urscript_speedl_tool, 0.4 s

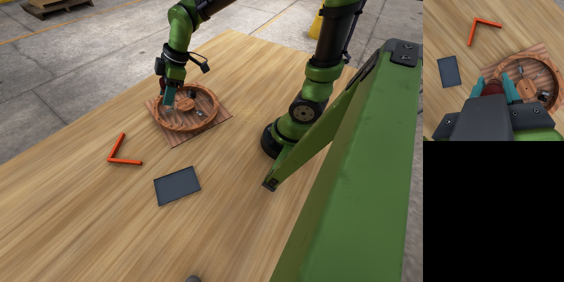R -149 335 396, -40 91 -13, -35 -2 94, 39. Camera 534, 0 83 55, 100 0 0

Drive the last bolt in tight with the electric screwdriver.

speedl(in_tool([-0.078, -0.047, -0.047, 0.00, -0.01, 0.00]), a=5)
rq_move(175)
